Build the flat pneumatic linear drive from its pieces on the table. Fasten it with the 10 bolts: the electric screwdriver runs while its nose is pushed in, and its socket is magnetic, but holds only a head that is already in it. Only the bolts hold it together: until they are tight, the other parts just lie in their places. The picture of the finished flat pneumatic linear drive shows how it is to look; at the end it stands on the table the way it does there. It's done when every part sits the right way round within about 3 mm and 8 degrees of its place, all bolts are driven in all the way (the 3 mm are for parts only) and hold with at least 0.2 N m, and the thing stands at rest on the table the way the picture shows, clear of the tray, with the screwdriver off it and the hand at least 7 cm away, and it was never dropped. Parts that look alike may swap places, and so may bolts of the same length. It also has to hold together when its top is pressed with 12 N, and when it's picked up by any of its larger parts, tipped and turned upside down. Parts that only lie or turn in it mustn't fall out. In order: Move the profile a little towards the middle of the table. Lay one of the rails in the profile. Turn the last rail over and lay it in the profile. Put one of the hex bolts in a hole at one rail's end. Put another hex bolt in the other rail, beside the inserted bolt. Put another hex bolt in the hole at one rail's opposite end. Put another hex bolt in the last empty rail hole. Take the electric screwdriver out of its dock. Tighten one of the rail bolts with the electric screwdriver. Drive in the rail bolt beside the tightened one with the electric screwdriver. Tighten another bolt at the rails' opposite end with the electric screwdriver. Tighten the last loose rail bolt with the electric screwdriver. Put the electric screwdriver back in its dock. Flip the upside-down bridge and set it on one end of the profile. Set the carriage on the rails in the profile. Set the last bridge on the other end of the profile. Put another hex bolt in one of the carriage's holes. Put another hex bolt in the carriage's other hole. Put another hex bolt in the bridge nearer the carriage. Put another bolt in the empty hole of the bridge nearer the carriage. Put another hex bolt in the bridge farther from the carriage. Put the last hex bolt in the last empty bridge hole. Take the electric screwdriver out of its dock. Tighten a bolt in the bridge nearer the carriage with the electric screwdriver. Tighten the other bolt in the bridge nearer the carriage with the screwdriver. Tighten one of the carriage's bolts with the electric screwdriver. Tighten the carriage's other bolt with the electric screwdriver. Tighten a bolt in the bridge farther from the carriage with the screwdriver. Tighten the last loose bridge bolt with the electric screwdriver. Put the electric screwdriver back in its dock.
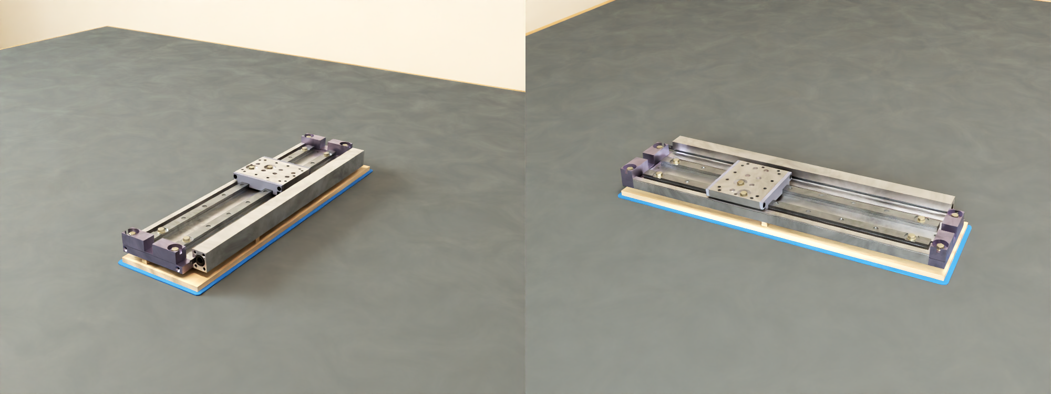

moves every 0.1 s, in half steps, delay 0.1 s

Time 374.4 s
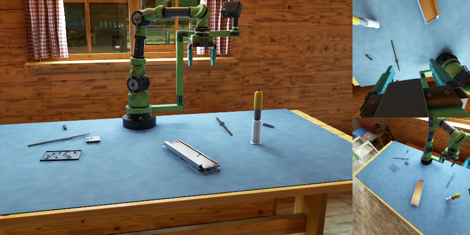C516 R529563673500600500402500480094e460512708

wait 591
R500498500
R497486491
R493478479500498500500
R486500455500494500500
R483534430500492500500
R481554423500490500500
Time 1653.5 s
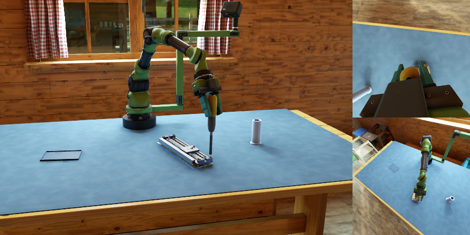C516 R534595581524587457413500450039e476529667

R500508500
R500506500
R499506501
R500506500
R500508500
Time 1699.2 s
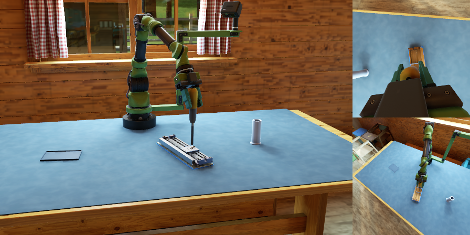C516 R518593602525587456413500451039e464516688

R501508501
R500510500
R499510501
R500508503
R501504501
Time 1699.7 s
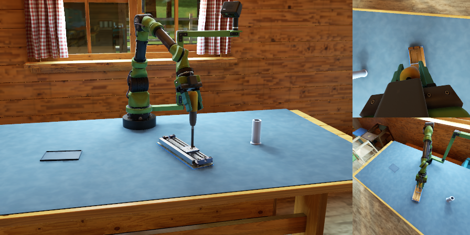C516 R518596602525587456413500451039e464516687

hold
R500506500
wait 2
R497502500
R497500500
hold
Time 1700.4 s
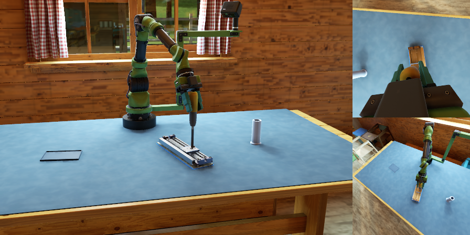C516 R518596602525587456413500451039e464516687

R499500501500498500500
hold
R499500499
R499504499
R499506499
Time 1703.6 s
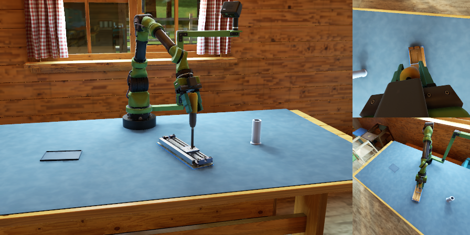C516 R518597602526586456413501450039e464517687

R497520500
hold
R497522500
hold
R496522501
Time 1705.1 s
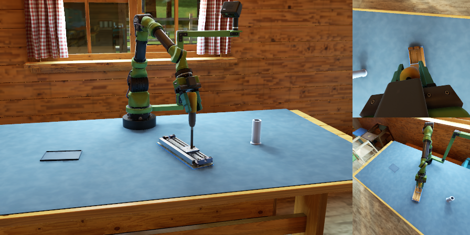C516 R517596602526586456413501450039e464516687

hold
hold
hold
hold
hold
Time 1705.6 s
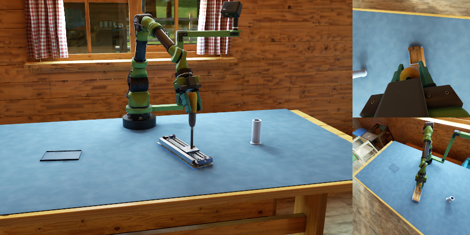C516 R518596602526586456414500450039e464516687

R500502500501502501500
hold
hold
R499502501
hold
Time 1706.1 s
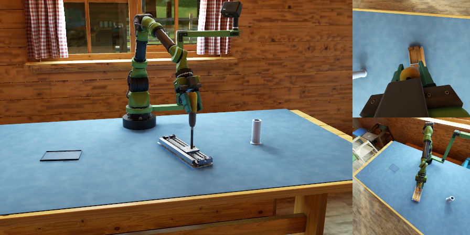C516 R518596602525586456413500451039e464516687

hold
R500500500
hold
hold
hold
hold
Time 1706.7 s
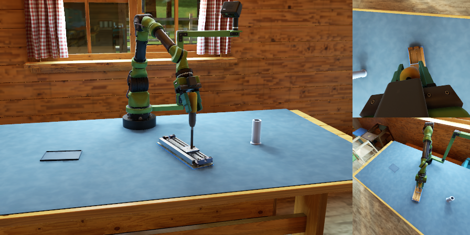C516 R518596602525586456413500451039e464516687

hold
hold
hold
hold
hold
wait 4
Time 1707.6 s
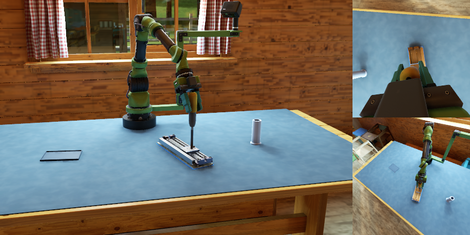C516 R518596602525586456413500451039e464516687

hold
hold
hold
hold
hold
hold
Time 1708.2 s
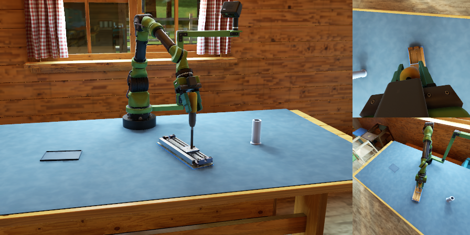C516 R518596602525586456413500451039e464516687

hold
hold
hold
hold
hold
hold
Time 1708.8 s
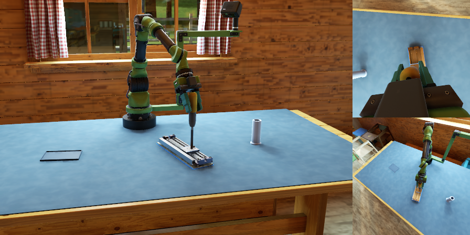C516 R518596602525586456413500451039e464516687

hold
hold
hold
hold
hold
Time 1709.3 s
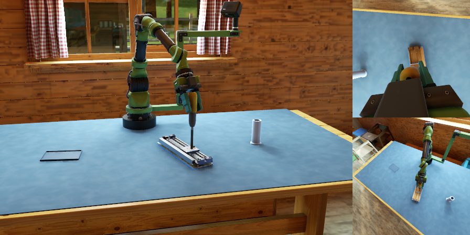C516 R518596602525586456413500451039e464516687

hold
hold
hold
hold
hold
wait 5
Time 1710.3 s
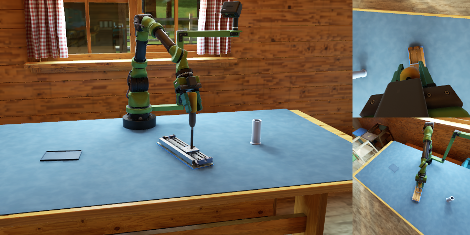C516 R518596602525586456413500451039e464516687

hold
hold
hold
hold
hold
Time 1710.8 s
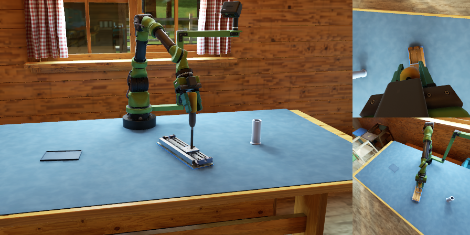C516 R518596602525586456413500451039e464516687

hold
hold
hold
hold
hold
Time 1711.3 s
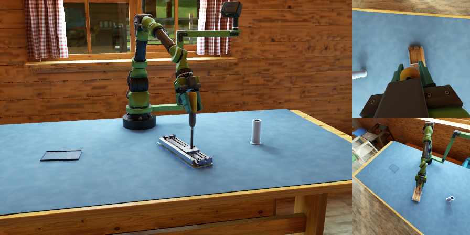C516 R518596602525586456413500451039e464516687

hold
hold
hold
hold
hold
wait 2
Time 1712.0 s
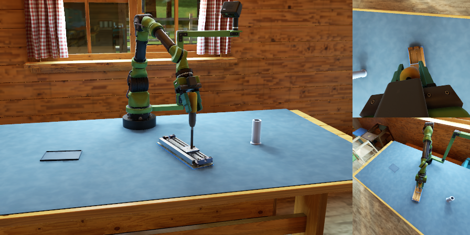C516 R518596602525586456413500451039e464516687

hold
hold
R500498500
hold
R501498501
hold
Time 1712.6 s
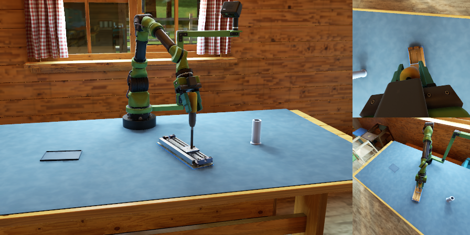C516 R518596602525586456413500451039e464516687

R500498503
hold
R497498503
hold
hold
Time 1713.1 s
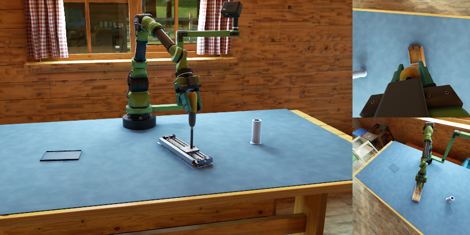C516 R517596602525586456413500451039e464516687

R500498500
hold
R499498499
hold
R501498499
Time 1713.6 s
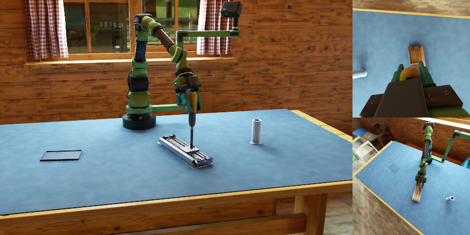C516 R517596602525586456413500451039e464516687

R501498499501500501500
hold
R499496501
R499494504
hold
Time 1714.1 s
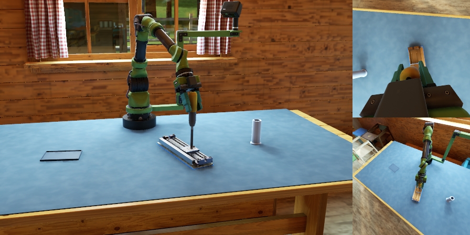C516 R518596602525587457413500451039e464516687

hold
R500502500
R500504500
R499506501
R499506501
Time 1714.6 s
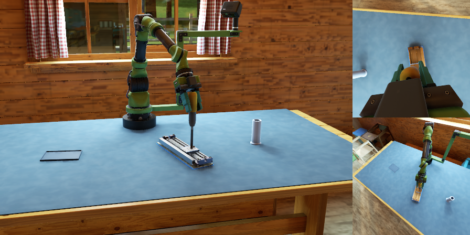C516 R518596602525586456413500450039e464516687

R499508501
R499510501
R499512501
hold
hold
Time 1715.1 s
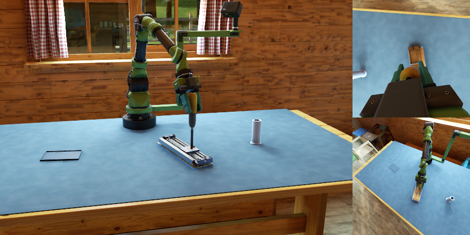C516 R518597602525586456413500450039e464516687

hold
hold
hold
hold
hold
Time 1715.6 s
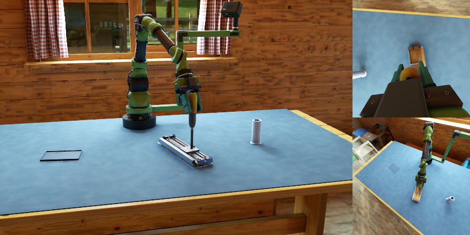C516 R518597602525586456413500450039e464516687

R501510501
hold
R500510503
hold
hold
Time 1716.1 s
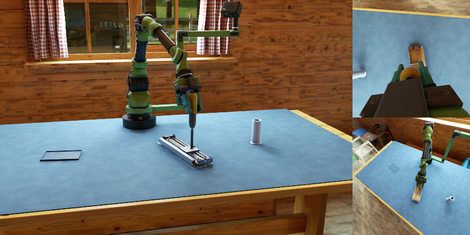C516 R518597602525586456413500450039e464517687

hold
R500510503
hold
R499512501
hold
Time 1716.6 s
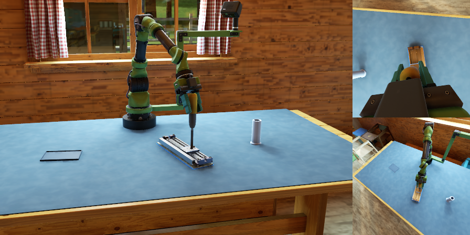C516 R518597602525586456413500450039e464517687

R500510503
hold
hold
R499510501
hold
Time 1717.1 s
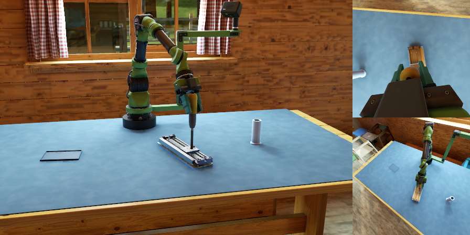C516 R518598602525586456413500450039e464517687

R497512503
hold
R499510501
hold
hold
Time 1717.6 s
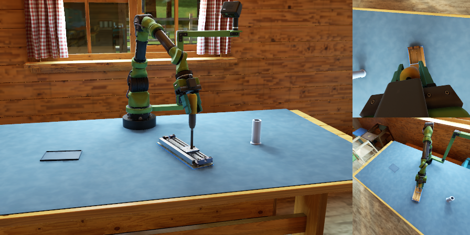C516 R518598602525586456413500450039e464517687

R500510503
hold
hold
R499510501
hold
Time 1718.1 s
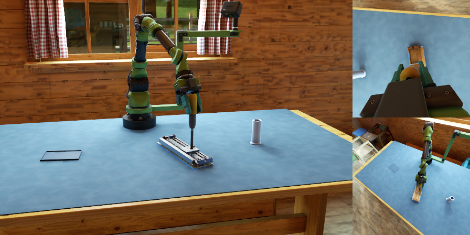C516 R518598602525586456413500450039e464517687

hold
hold
R499510501
hold
R500510503
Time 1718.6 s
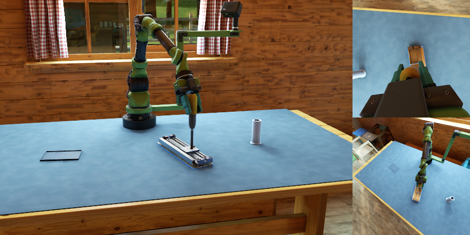C516 R518598602525586456413500450039e464517686

hold
R499510501
hold
R499512501
hold
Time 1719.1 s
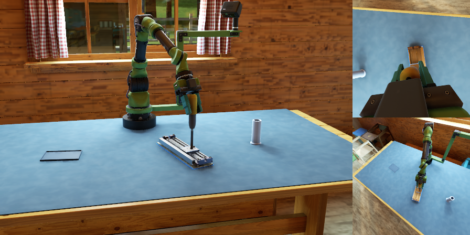C516 R518598602525586456413500450039e464517686

hold
hold
hold
R500512503
hold
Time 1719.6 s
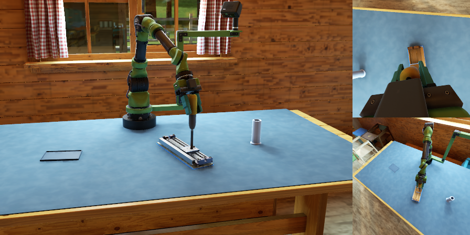C516 R518598602525586456413500450039e464517686

hold
hold
hold
hold
R499512501
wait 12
R501508501
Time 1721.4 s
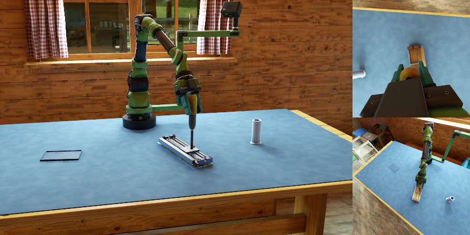C516 R518599602525586456413500450039e464517686

R501502501
R500498503
R500494503
R500492503
R500488503
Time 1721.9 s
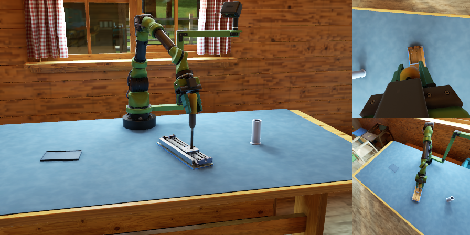C516 R518598602525586456413500451039e464517687

R501478507
R504472510
R508472517497500497500
R512478521496500499500
R510488516
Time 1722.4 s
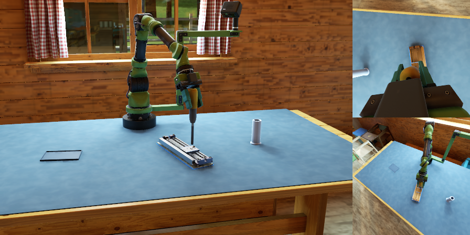C516 R518593605525586456413501451039e463515690

R503496506499500499500
hold
hold
hold
hold
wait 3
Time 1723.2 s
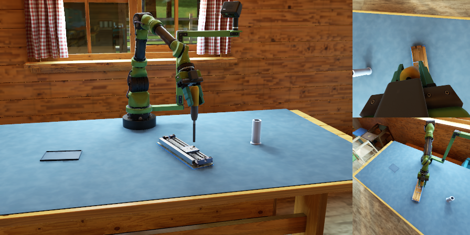C516 R520591607526585455413501451039e463515692

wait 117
R500502500
R501506501
R501508504
R500510503
R500510500
R500510500
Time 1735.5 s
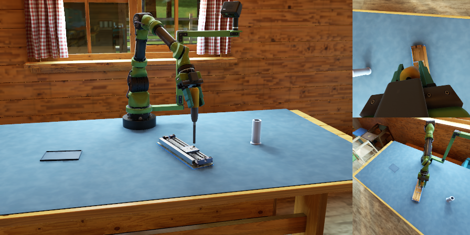C516 R520593607526585455413501451039e463515692

R500508503
R499508504
R499506501
R500504500
hold
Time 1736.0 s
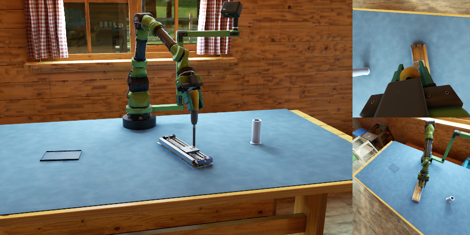C516 R520595607526585455413500451039e463515691

hold
hold
R499502501
R499500501
R499498501
R497496500
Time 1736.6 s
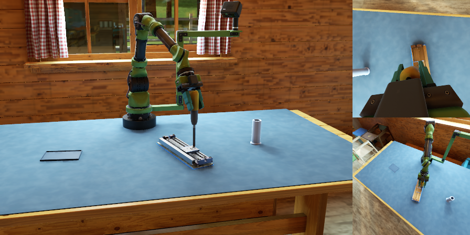C516 R520596607526585454413501451039e463515691

hold
hold
R500498500
R500500500
R499504501
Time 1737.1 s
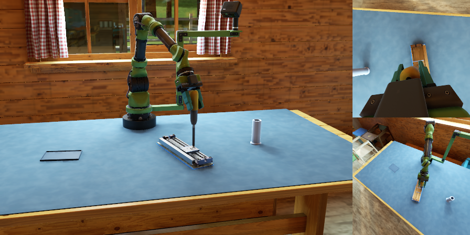C516 R519596607526585455413501451039e463515691

R499506501
R500508500
R499510499
R499510499
R499510499
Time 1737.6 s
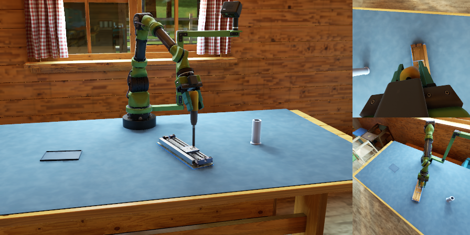C516 R519596607526586455413501450039e463515691

R500510500
R499510499
R499510499
hold
hold
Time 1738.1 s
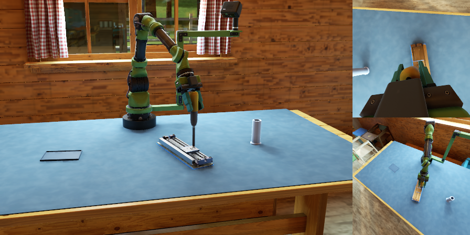C516 R519597607526586455413501450039e463515691

hold
R499510499
R497512500
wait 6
R499512499
R499514499
hold
hold
R497516500
hold
R499516499
hold
hold
hold
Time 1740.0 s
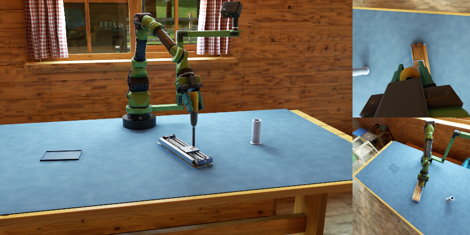C516 R519597607526586455413501450039e463515691

R499518499
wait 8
R499520501
hold
hold
R497520500
hold
hold
